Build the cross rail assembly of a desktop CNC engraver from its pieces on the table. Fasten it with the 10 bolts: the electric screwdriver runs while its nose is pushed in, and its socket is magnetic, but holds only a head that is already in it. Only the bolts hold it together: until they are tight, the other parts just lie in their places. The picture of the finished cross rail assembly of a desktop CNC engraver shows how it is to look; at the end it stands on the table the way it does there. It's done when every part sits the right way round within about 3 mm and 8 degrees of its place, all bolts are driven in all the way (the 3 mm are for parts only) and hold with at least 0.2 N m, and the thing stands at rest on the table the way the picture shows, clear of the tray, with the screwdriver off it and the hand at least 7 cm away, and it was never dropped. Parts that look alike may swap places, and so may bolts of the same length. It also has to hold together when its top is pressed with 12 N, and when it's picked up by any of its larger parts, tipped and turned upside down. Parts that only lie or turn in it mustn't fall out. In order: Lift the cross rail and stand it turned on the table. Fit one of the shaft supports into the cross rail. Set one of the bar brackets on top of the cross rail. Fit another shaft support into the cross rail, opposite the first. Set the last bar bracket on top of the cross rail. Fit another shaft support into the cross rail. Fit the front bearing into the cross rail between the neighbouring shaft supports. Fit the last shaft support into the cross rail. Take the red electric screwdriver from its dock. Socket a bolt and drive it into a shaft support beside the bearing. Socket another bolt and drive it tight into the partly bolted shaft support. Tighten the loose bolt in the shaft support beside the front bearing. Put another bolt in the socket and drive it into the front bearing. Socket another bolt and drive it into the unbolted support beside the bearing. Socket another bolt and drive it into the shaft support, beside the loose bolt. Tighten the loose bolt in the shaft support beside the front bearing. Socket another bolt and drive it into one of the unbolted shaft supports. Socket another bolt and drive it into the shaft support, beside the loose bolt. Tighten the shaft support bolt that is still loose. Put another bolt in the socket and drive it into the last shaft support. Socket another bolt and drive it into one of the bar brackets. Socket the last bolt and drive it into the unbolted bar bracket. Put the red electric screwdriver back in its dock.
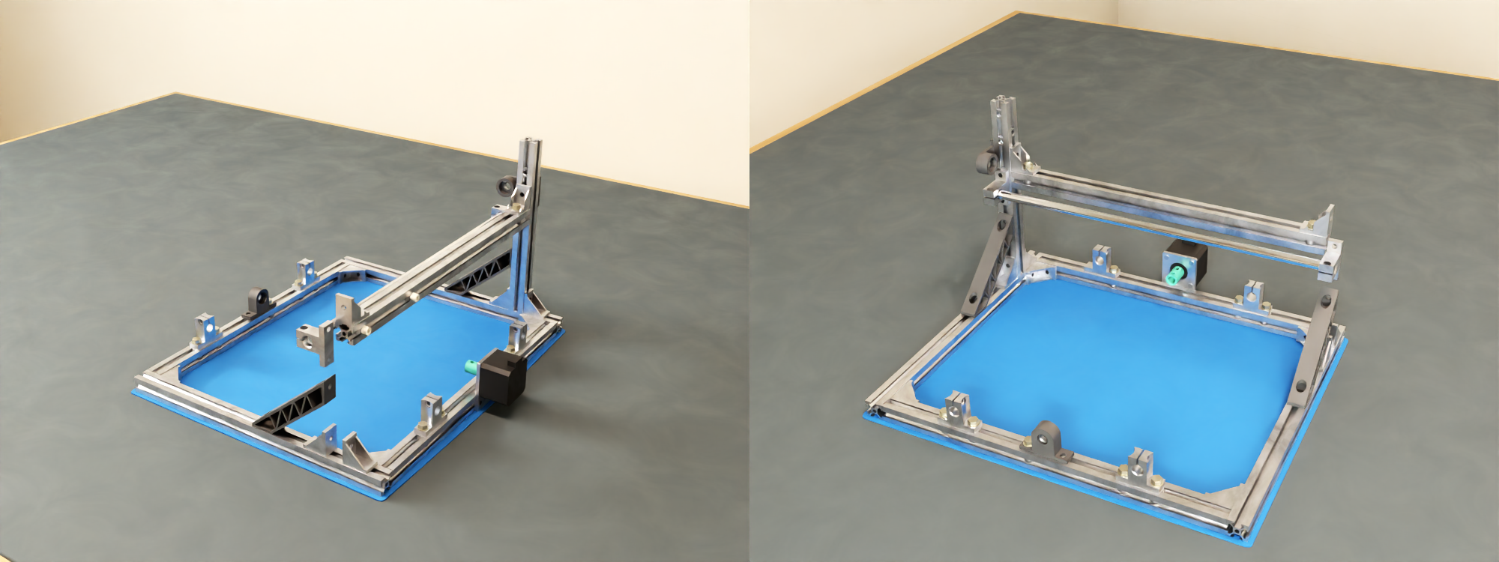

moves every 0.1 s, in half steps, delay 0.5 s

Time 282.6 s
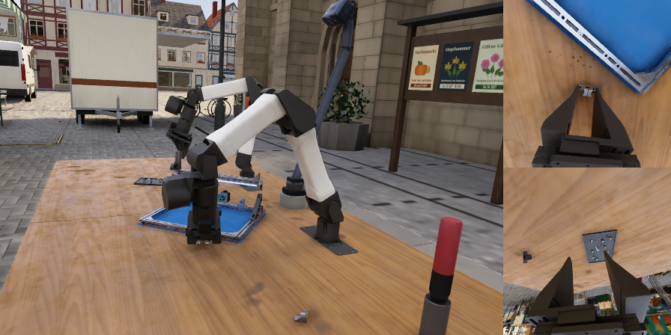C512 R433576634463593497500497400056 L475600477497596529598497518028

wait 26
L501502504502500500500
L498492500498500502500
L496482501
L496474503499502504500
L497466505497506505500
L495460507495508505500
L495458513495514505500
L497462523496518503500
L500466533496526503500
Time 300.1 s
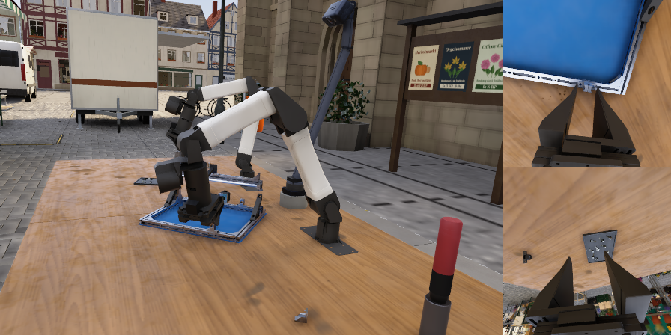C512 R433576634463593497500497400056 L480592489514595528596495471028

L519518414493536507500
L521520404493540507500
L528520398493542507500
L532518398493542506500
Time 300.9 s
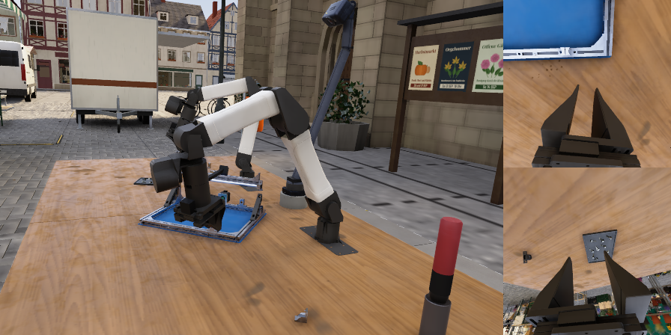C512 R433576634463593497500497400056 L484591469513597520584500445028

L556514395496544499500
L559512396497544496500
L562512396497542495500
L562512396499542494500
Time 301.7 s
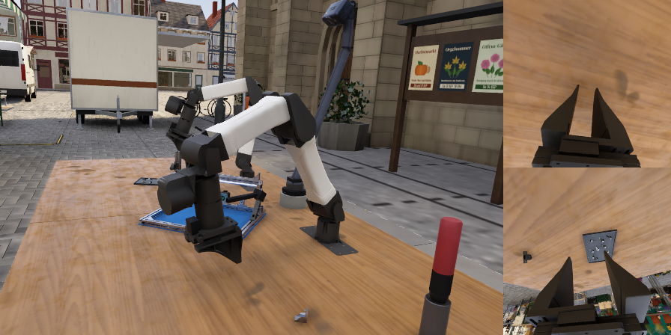C512 R433576634463593497500497400056 L501595436519598507546497411028

L570498410504542489500
L567498417506538489500
L558500433506532489500
L547500448504526489500
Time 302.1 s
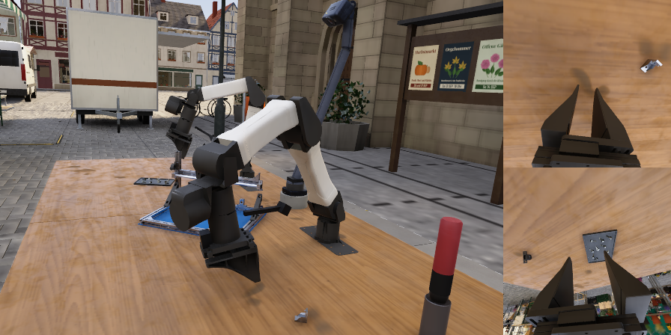C512 R433576634463593497500497400056 L512595419524597501523496403028

L532502469
L516502480501508496500
L508506488
hold
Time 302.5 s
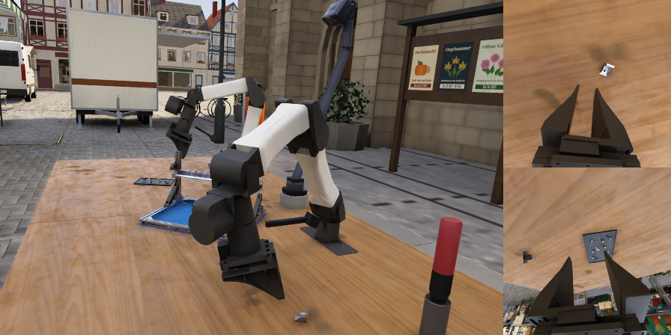C512 R433576634463593497500497400056 L523595405529596498499498400028

hold
hold
hold
hold
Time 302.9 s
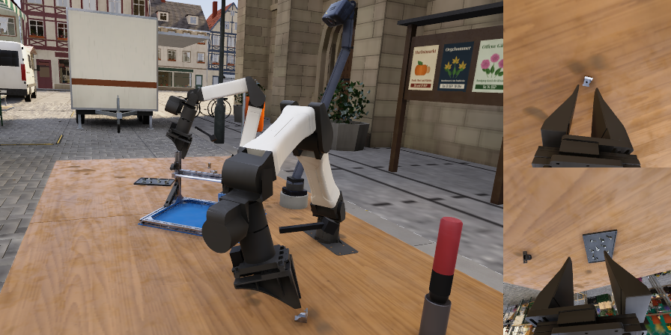C512 R433576634463593497500497400056 L528594401532595496490500401028

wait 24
L505502495
L507500496498502500500
L514508497
L520518498
L520528500502500498500
L518532498502500498500
L514528499
L512526500
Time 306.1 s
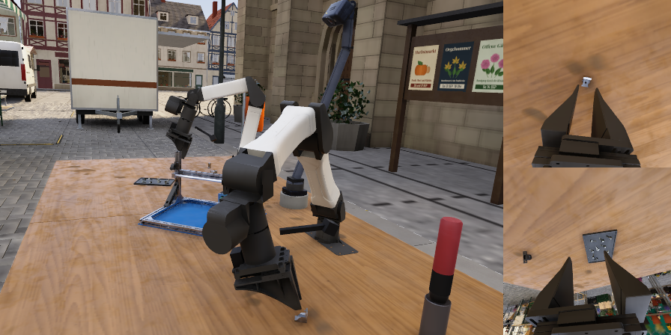C512 R433576634463593497500497400056 L529595400532595496489500401028

hold
hold
hold
L508510500503500495472
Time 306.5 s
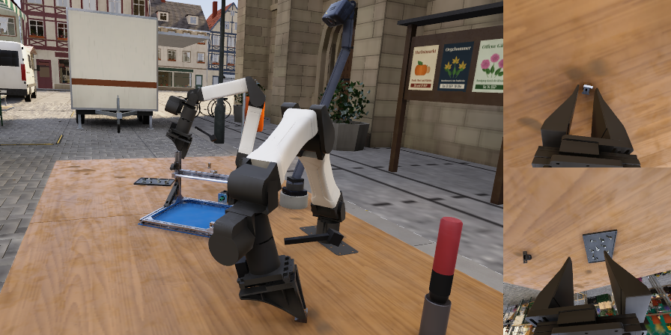C512 R433576634463593497500497400056 L531600400532595497489500401028

hold
hold
hold
hold
hold
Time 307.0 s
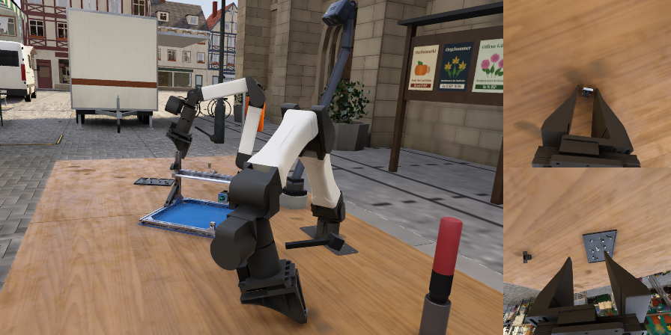C512 R433576634463593497500497400056 L531601400532595497489500401028

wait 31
L506508501
L502502500502500498500
L498494498500500500500
L494482499498500500500
L487472498496500503500
L480466500495500505500
L470466502491502508500
L452472506488502511500
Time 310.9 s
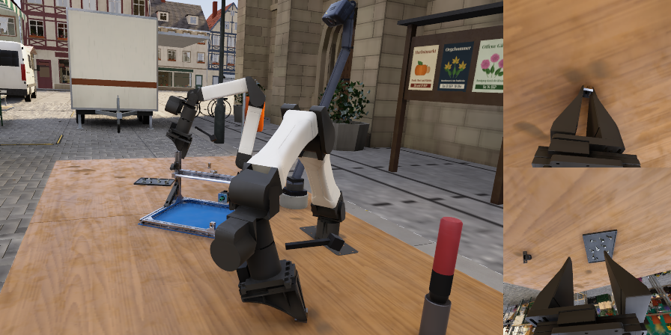C512 R433576634463593497500497400056 L531601401533594497489501401013

L435480511485502515500
L415488521483504518500
L401492534482504522500
L393494546482504524500
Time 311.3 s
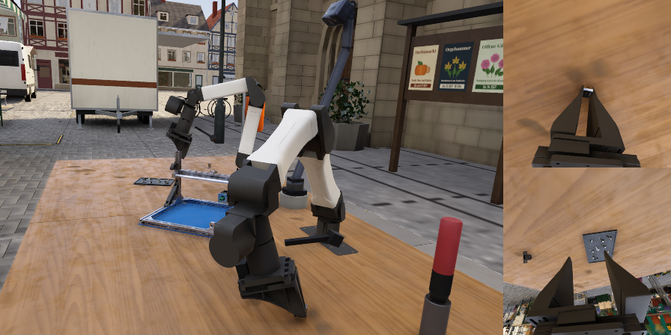C512 R433576634463593497500497400056 L529599401532595496489500401013

L390494553483504528500
L387496556485506527500
L386496560486506529500
L388496563488506531500
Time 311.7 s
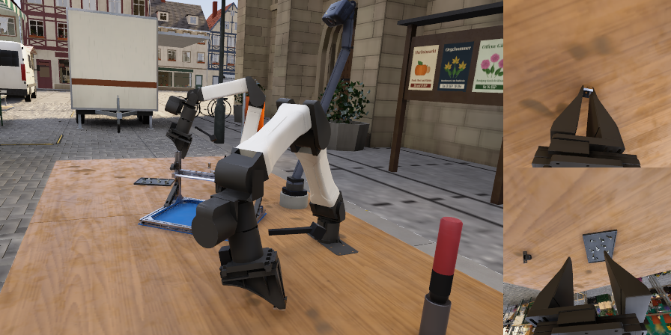C512 R433576634463593497500497400056 L516597404523596487487490401013

L392496569490506531500
L397496576494506530500
L403496583496508529500
L408496590498508531500
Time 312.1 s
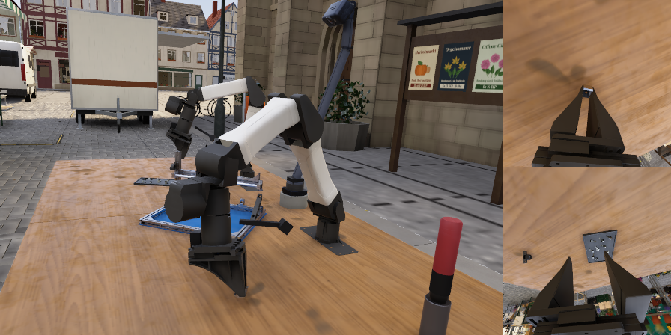C512 R433576634463593497500497400056 L500598411510597479486481403013

L411494596500508531500
L412490597500508533500
L412486599502508530500
L417484603504508530500
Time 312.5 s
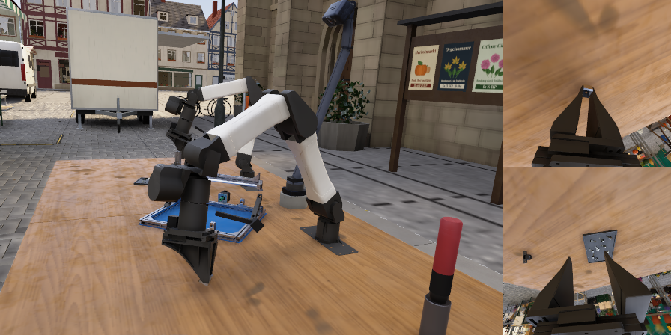C512 R433576633463593497500497400056 L480598424491596474486473405013

L421482604506510529500
L430484610510510529500
L436484615510510529500
L441482620512510528500
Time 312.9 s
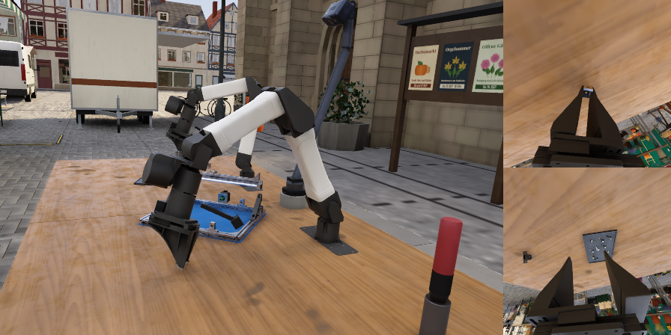C512 R433576634463593497500497400056 L465598440474593475487471405013

L447482621514512528500
L454478624516512527500
L461476628515512525500
L467474629517512523500
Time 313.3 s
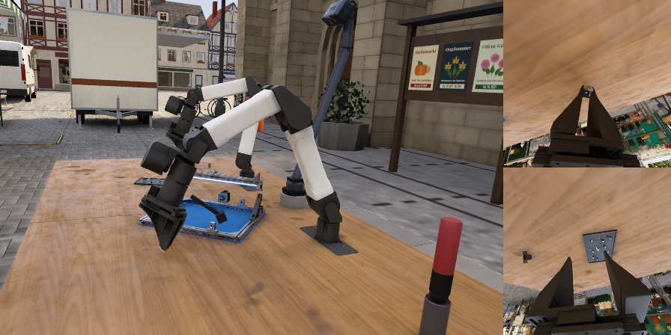C512 R433576634463593497500497400056 L453597458458589481486473405013

L473478630519514523500
L485486629520514520500
L501494626520514516500
L515502625521516512500
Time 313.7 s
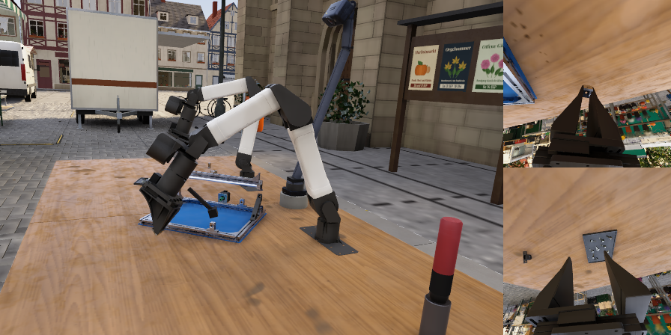C512 R433576634463593497500497400056 L445595478445583491483479404013

L527508625521516512500
L537510621522516510500
L542510616522516508500
L538512598520514506500
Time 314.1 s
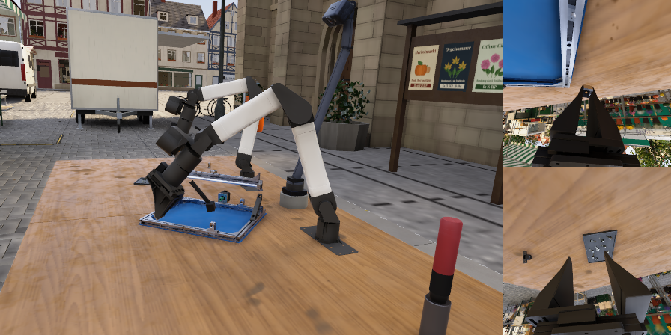C512 R433576634463593497500497400056 L441593499436577505478487403013

L534514579515512505500
L527520552511508502500
L520524531506506499500
L511518516
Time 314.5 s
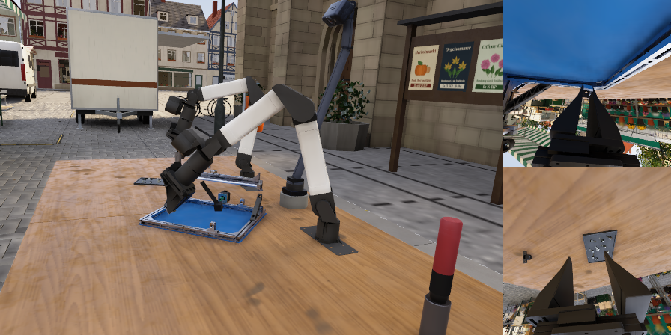C512 R433576634463593497500497400056 L447596520434573520469498405013

hold
hold
L506512507
hold
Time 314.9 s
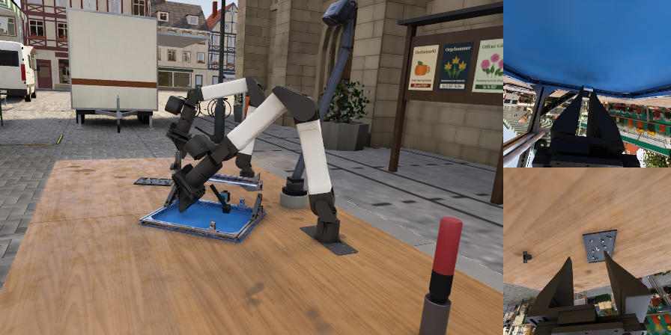C512 R433576634463593497500497400056 L452600529435571527464503407013

hold
hold
hold
hold
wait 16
